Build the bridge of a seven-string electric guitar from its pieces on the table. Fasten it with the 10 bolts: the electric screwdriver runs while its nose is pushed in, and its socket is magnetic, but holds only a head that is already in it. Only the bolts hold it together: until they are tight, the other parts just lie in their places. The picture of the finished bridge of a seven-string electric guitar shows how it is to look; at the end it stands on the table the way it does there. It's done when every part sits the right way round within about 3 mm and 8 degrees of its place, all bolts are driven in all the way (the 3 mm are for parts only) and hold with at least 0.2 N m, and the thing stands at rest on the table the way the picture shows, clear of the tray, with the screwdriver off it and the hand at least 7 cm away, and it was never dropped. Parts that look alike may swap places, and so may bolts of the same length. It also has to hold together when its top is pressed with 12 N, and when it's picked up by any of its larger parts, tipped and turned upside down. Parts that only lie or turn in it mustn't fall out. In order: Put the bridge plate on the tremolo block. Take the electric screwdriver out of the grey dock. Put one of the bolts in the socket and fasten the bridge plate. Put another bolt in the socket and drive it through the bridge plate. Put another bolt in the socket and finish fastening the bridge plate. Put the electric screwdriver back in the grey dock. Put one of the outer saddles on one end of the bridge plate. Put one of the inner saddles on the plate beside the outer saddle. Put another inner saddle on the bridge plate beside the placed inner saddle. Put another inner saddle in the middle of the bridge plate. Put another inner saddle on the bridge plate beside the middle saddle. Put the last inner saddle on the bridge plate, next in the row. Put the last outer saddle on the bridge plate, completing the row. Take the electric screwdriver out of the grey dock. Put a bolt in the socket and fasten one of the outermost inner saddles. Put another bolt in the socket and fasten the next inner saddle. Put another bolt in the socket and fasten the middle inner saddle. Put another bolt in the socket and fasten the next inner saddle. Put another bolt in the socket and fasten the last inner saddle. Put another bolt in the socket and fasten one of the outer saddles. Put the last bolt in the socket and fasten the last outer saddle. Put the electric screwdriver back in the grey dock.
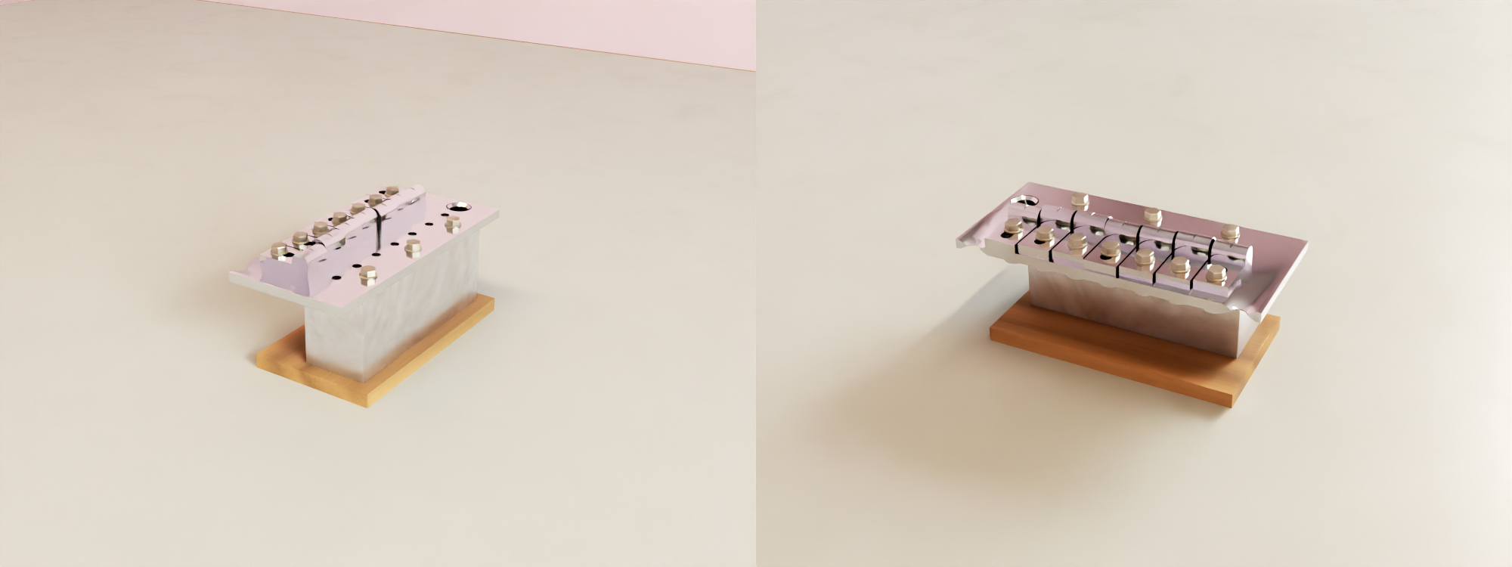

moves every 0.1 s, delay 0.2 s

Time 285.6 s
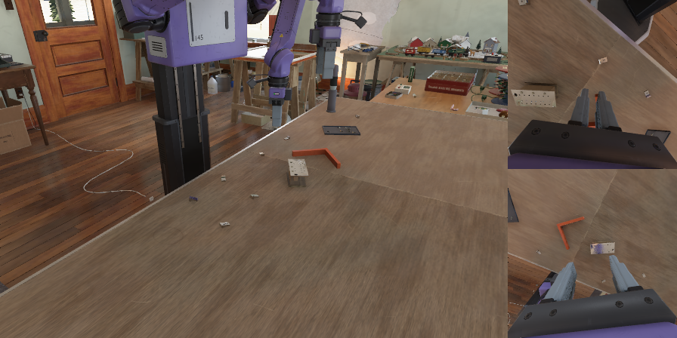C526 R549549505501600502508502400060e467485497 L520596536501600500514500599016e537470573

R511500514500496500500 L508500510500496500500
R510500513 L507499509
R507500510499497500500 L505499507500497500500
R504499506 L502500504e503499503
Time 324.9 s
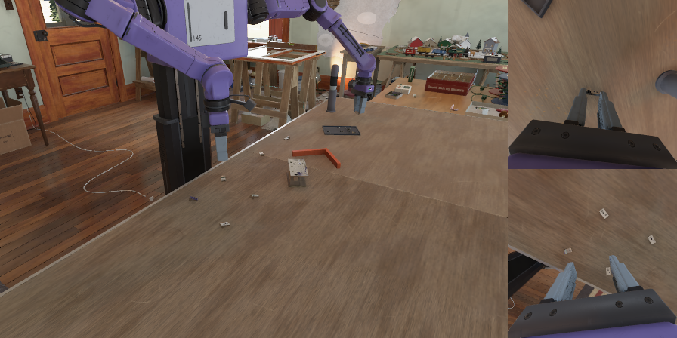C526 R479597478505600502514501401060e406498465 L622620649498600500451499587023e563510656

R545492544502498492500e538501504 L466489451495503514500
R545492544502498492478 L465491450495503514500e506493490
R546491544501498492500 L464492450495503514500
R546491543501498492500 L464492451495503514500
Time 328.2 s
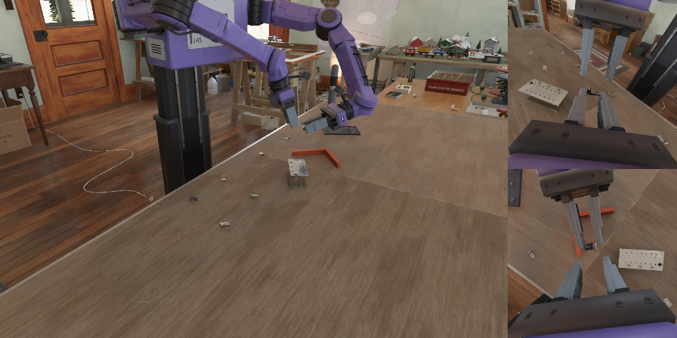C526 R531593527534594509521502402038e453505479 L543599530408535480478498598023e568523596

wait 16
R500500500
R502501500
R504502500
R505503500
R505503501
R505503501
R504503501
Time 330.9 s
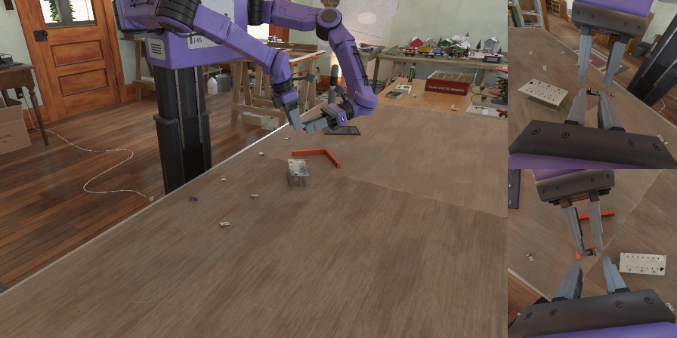C526 R534595527534594509521502402038e456507481 L543599530408535480478498598023e568523596

R505503501
R504503501500501499500
hold
R501501500
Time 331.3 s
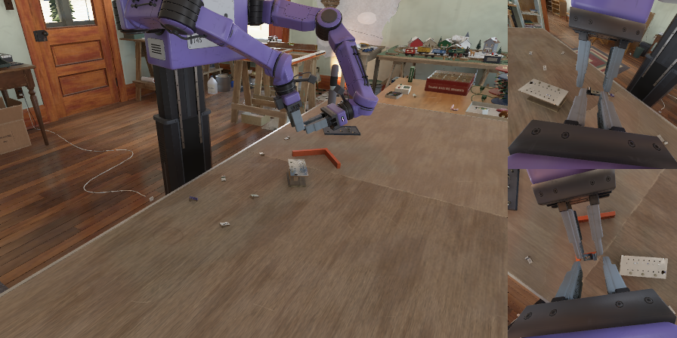C526 R536596527534594509521502402038e457508482 L543599530408535480478498598023e568523596

hold
R500500500500500500462
hold
hold
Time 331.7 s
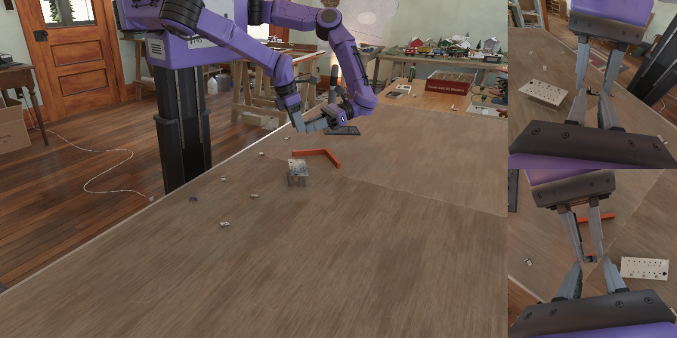C526 R537597527534593509520502402038e457508482 L543599530408535480478498598023e568523596

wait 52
L500500500500500500514
L500500500500500500511
hold
hold
hold
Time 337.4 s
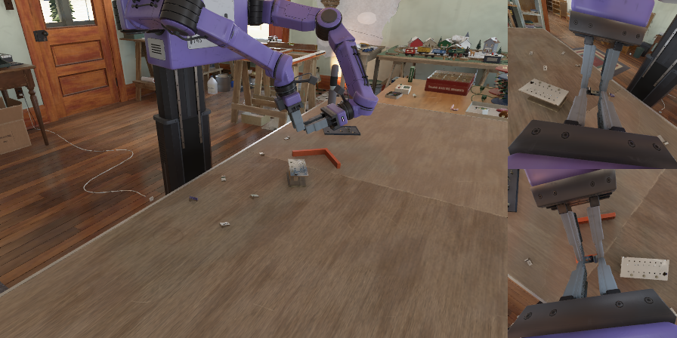C526 R537597527534593509521502402022e457508482 L543599530409535480478498598023e568523596

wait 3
R500500500
L505497501
L514494504
R495496499500501500500 L524491512
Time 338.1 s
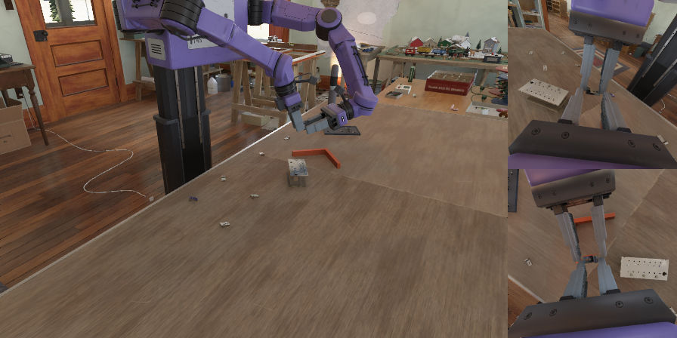C526 R537597527534593509521502402022e457508482 L543599530408535480478498598034e568523596

R488490497501503501500 L531490522500500501500
R486489493502509501500 L531491529
R489492489503515502500e491492493 L527493531
R494498485503519502500 L520496526
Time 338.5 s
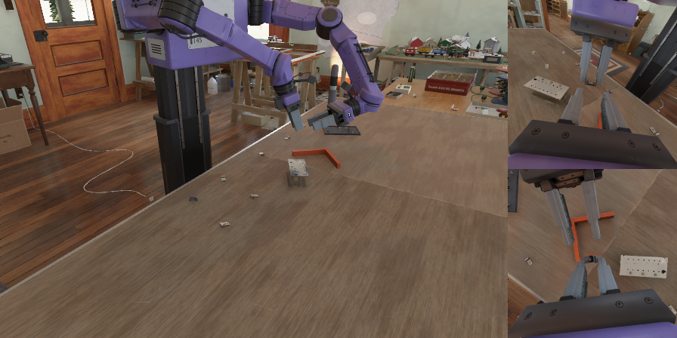C526 R534595526534594509518503402022e455505481 L552596535408535480478498597034e569522600

R499501483504520502500 L515498520
R501504481504521502500 L509500513
R503505481504521503500
R503505482504521503500e500503501 L501500502500501499500
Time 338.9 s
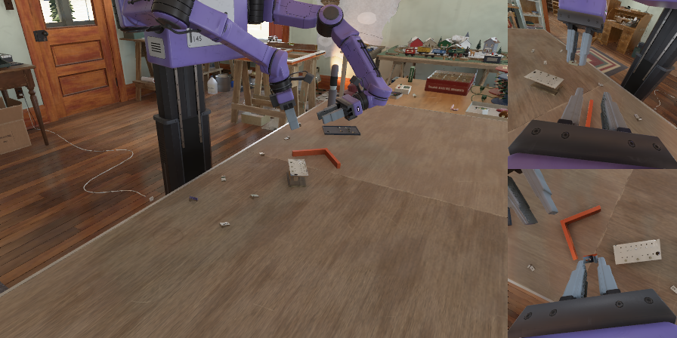C526 R532594521534594505495507400022e453504479 L559594544408534480478498597034e570521605

R503505482504521503500
R502505482504521503500
R502504482504521503500 L500498499
R502506484504521503500
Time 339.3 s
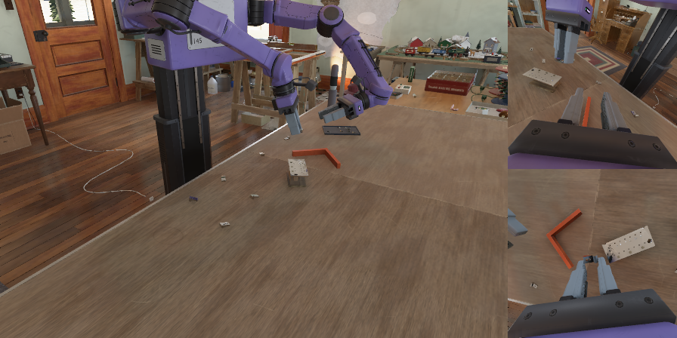C526 R533596514531595501468512406022e453505480 L560595545408535480479499598034e571521606

R502506484503521503500e503504501
R503506484503521503500 L500500500
R503506483504521503500
R503507483504521503500
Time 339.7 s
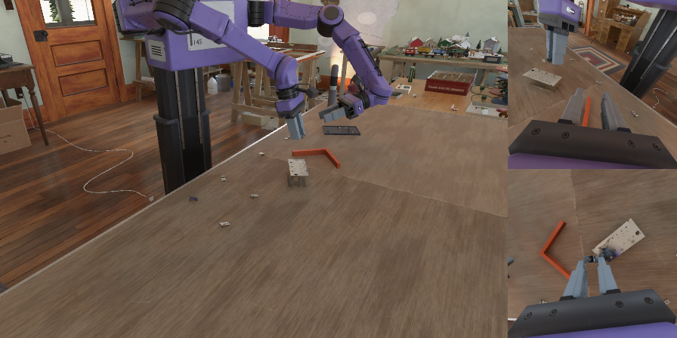C526 R534597509528596499447514417022e454505480 L560594545408535480479498598034e571521606

R502506484504520504500
R502506485503520504500
R502507485503520504500
R502507484503521504500
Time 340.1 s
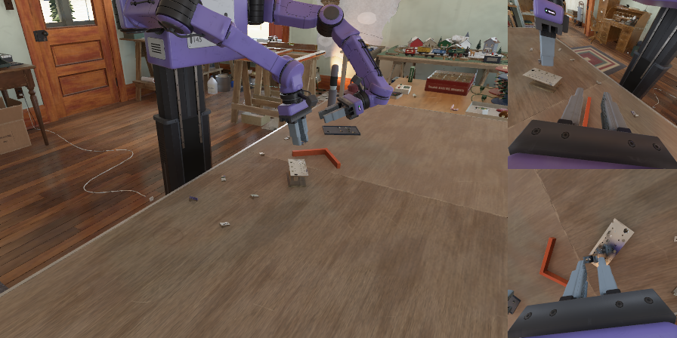C526 R536600503522598497424515437022e456507482 L560594545408535480479498598034e570521605

R502506484504521505500e505510504
R502506485504521505500
R501507485503520505500
R502507485503520505500
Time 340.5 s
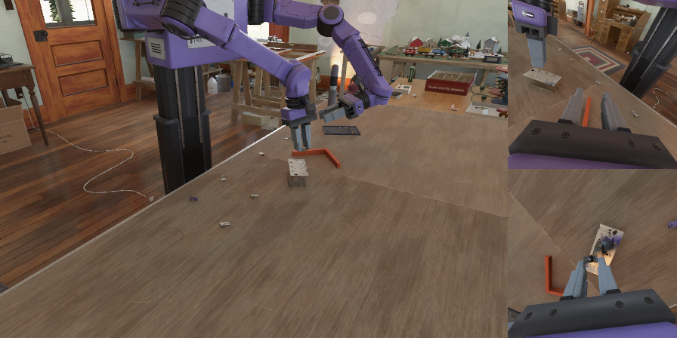C526 R537603497515599496409512460022e458510483 L560594545408535480479499598034e570521605

R501509486503520506500
R501511488503521506500
R500513491502520506500
R500516495502516505500
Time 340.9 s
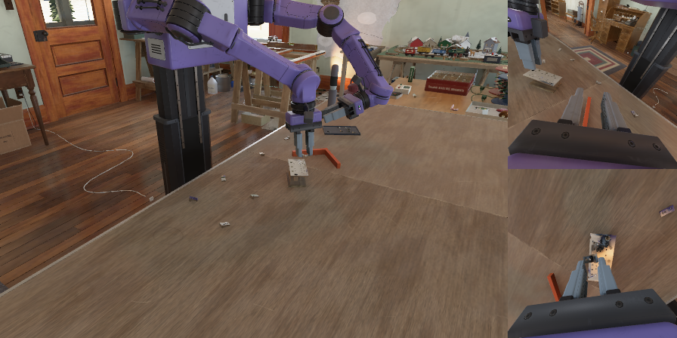C526 R537605492508600498402508482022e461513486 L560594545408535480479499598034e570521605

R500517499
R500514500
hold
hold
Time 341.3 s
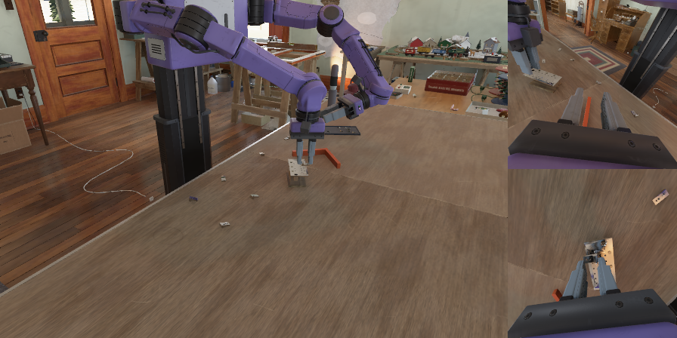C526 R538611490501600499400501503022e464519490 L560594545408535480479498598034e570521605

hold
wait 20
R499502500
R499504499500501500500
R499506499
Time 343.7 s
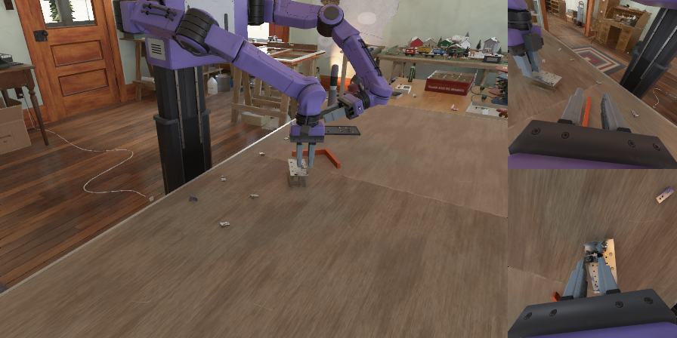C526 R538613490501600499400501503022e464519490 L560594545408535480479499598034e570521605

R499506499
R499506499
R500504499
R500503500
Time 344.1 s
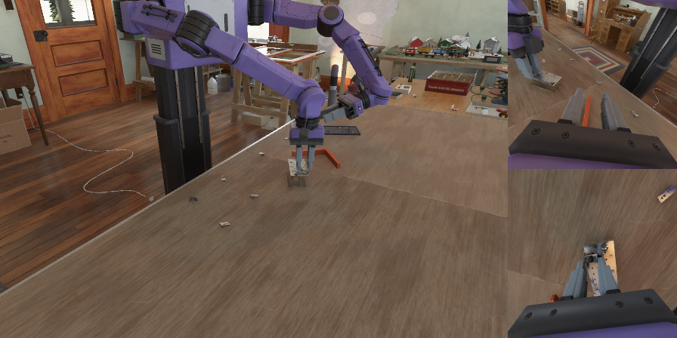C526 R537615490501600499400501503022e464521491 L560594545408535480479498598034e570521605

R500503501
R500503501
R500499500
R500499501
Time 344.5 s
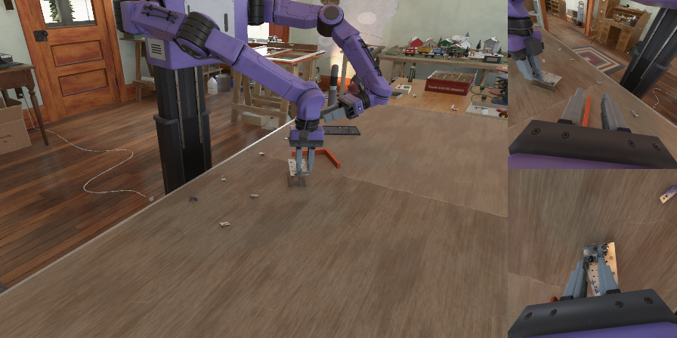C526 R537616489501600499400501503022e465522491 L560594545408535480479499598034e570521605

hold
hold
hold
hold
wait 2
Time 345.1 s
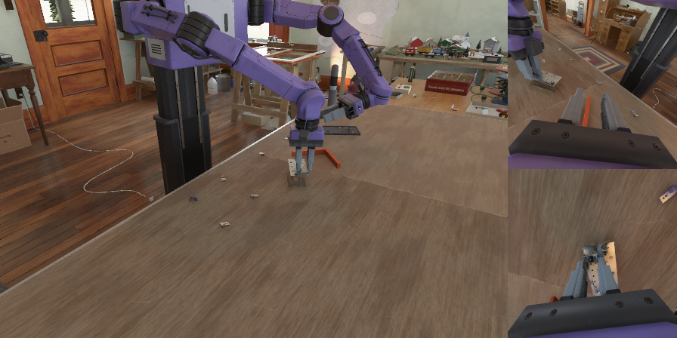C526 R537616489501600499400501503022e465521491 L560594545408535480479499598034e570521605

hold
R501501500
R501502500
R500503500
R500503500
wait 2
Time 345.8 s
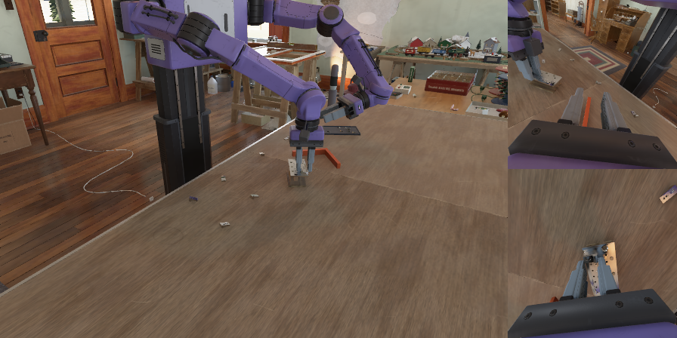C526 R537616489501600499400501503022e465522491 L560594545408535480479499598034e570521605

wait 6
Re508488508
hold
hold
hold
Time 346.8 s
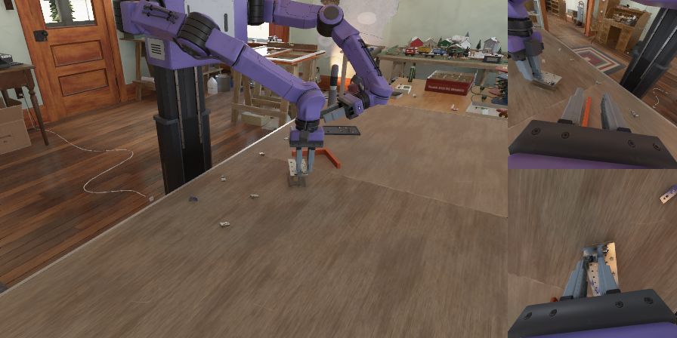C526 R537616489501600499400501503022e467519493 L560594545408535480479498598034e570521605

hold
hold
hold
hold
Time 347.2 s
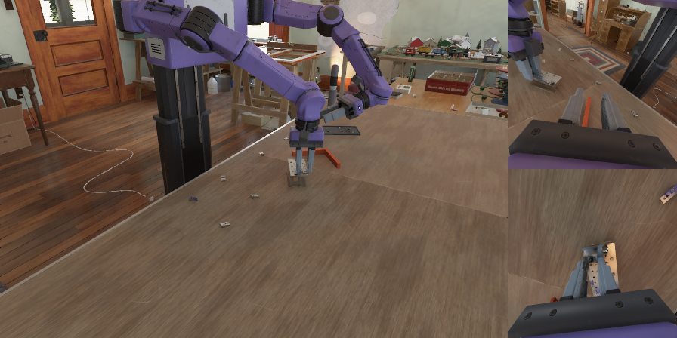C526 R537616489501600499400501503022e467519493 L560594545408535480479499598034e570521605

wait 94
R500501501500500500515
R500501501500500500506
hold
hold
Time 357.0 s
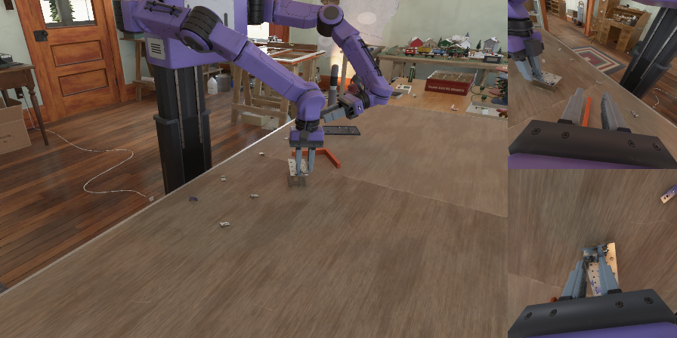C526 R537616490501600499400501503038e467519493 L560594545408535480479498598034e570521605

R500499499
R500489499501501500500
R498478499501504499500
R488472496502510498500
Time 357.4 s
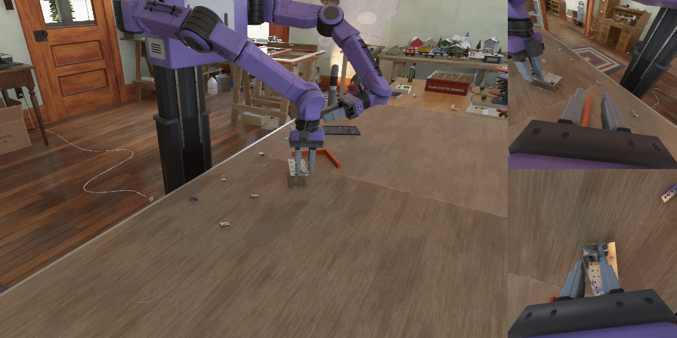C526 R537616489501600499400501503028e467518493 L560594545408535480479499598034e570521605

R475474493502516497500
R465478490503520497500
R460481489504522497500
R459483488504522497500
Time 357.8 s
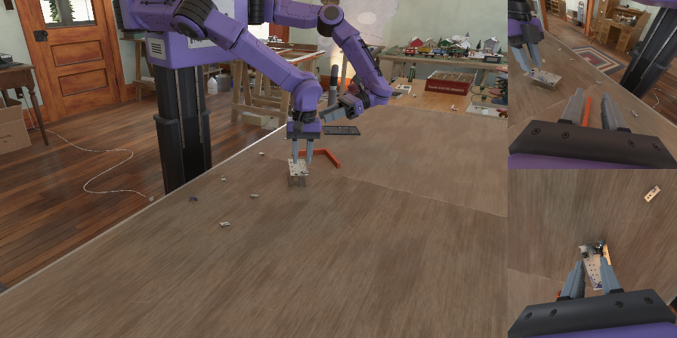C526 R532607488504600500402504517028e460505486 L560594545408535480479499598034e570521605

R458484488504522497497e463469480
R457486488504522497500
R456488487504522497500
R457492487505521497500
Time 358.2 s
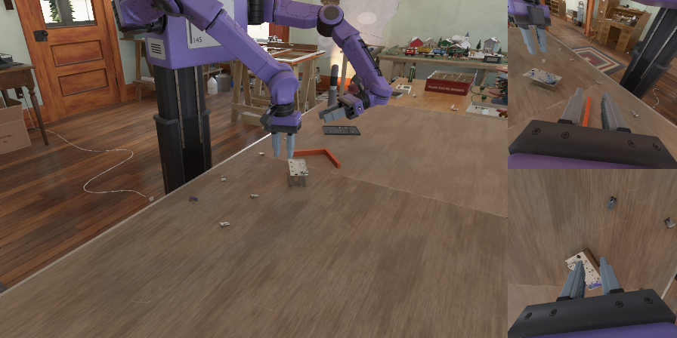C526 R518601483510599503410507544025e448492478 L560594545408535481479499598034e570521605

R457496487504521497500
R457500487504521497500
R458503487504522497500
R458507487504522497500
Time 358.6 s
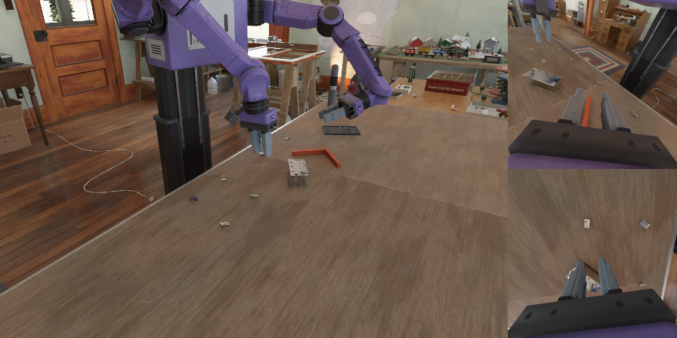C526 R502598478515599505426508567025e435484475 L560594545408535480479498598034e570521605

R458510487504521497500
R458513487504521497500
R458515488503521497500
R459518488503522497500
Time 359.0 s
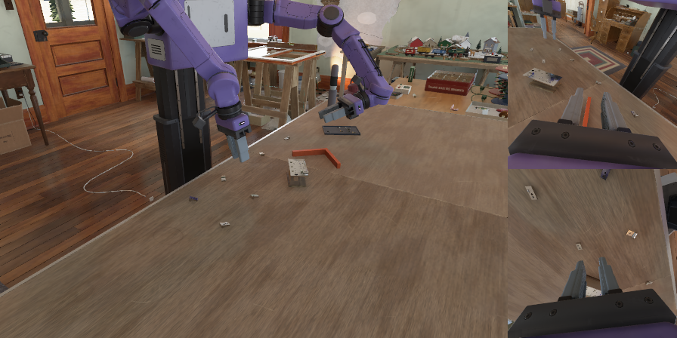C526 R489600474520598505444508583025e428481473 L560594545408535480479499598034e570521605

R460520489503522497500
R461521489504521497500
R462521489503521497500
R465523489503520497500
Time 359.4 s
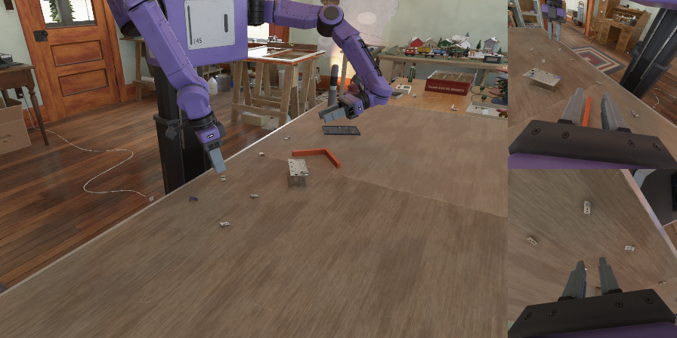C526 R472607469526597502473505596025e421481472 L560594545408535480479499598034e570521605

R470524490503518497500
R481524493502513498500
R491521496
R498513499
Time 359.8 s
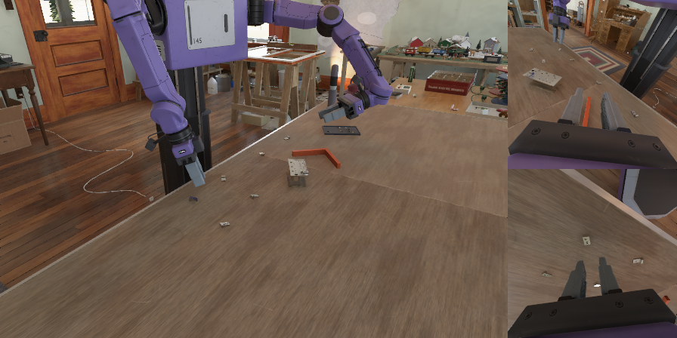C526 R460616465530595500497501600025e419486469 L560594545408535480479499598034e570521605

hold
R500501501500500500500
hold
hold
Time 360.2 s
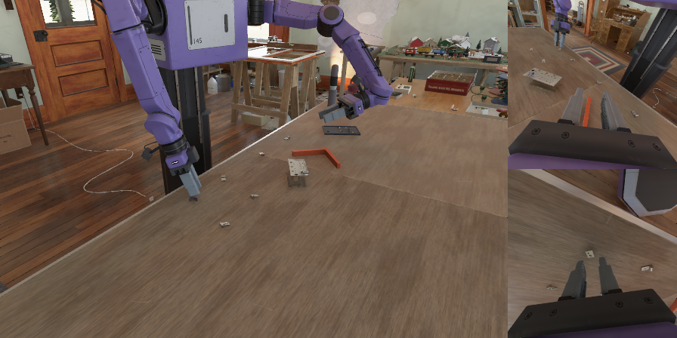C526 R459620465531595499500501600025e421489469 L560594545408535480479498598034e570521605

hold
hold
hold
hold
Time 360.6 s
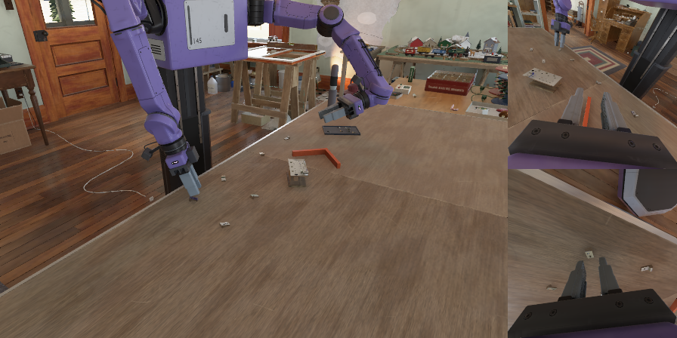C526 R458620465531595499500501600025e421489469 L560594545408535480479498598034e570521605

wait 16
R500502500
R500504499
R500506499
R500506499500499500500
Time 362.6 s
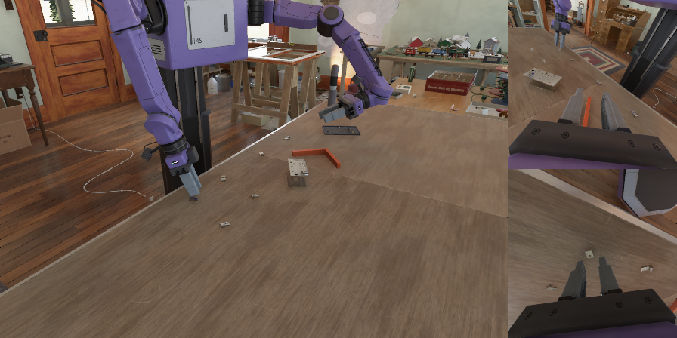C526 R459621465531595499500501600025e421490468 L560594545408535480479499598034e570521605

R499506499
R499505499
R499505500500499500500
R499506500
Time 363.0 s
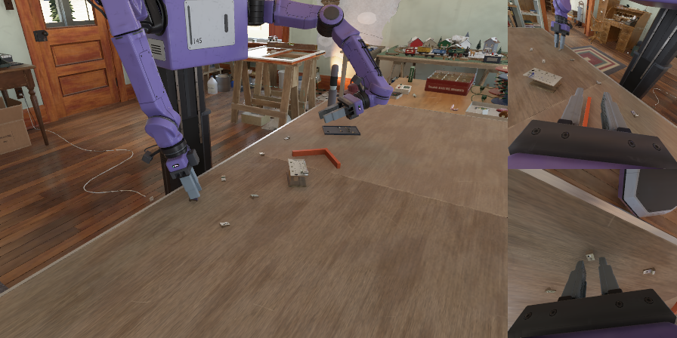C526 R458623464530595499499501600025e420492468 L560594545408535480479498598034e570521605

R499506500
R500506500
R500505500
R500504500
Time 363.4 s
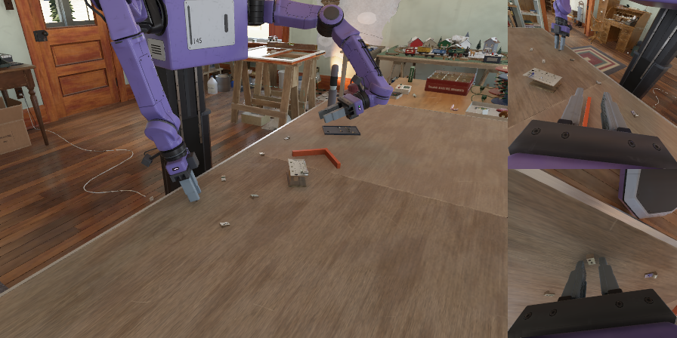C526 R458625464530595500499501600025e420493467 L560594545408535480479499598034e570521605

R500503500
R500502500
R500500500
hold
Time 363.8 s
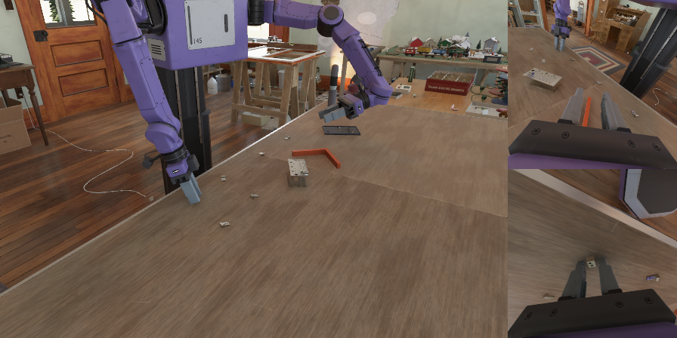C526 R458626464531595499499501600025e421495467 L560594545408535480479499598034e570521605

hold
hold
hold
hold
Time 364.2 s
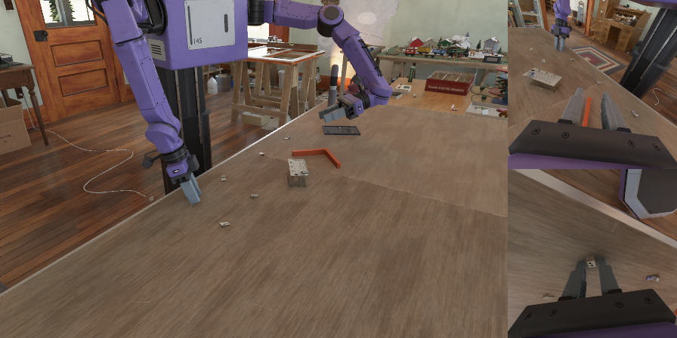C526 R458626464530595500499501600025e421495467 L560594545408535480479498598034e570521605

R500500500500500500474
hold
R500500500
hold
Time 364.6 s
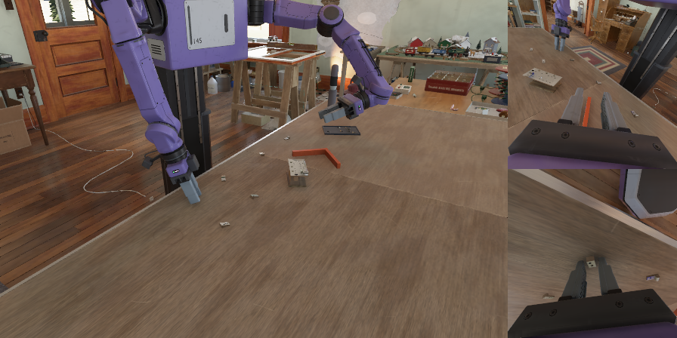C526 R458626464530595499499501600012e421495467 L560594545408535480479499598034e570521605

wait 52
R500494500 L496499497499498502500
R500485501501500500500 L490497491496494504500
R500481502505502501500 L485496487494490506500
R501483503510505502500 L483495484494487508504
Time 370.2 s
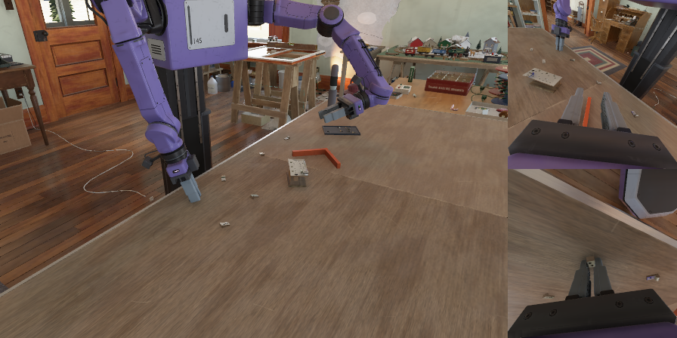C526 R458626464531595499499501600012e421494467 L560594545408535480478499598034e570521605

R503487504515507502500 L482495483495486509500
R505489506518509502500 L481495482495486509500
R508490508519510502500 L481495482496486509500
R511491509519510502500 L481496483498486510500
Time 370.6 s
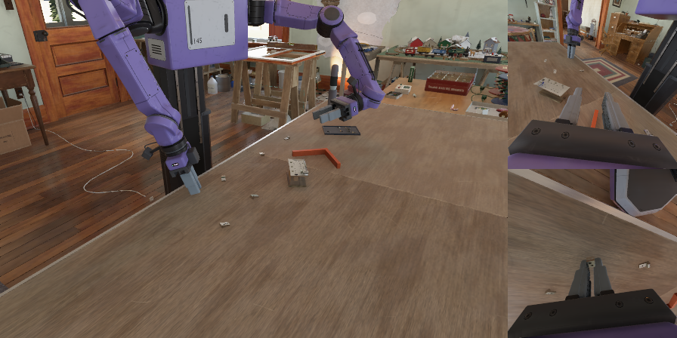C526 R459620465529596508504491600012e406494466 L554593540410524465464503593038e571522609

R512492511520510502500 L482496483499485510500
R513492511520510502500 L481496484501485510500
R513493511520510502500 L481495484502485509500
R513493511520510502500 L481495483503486509500
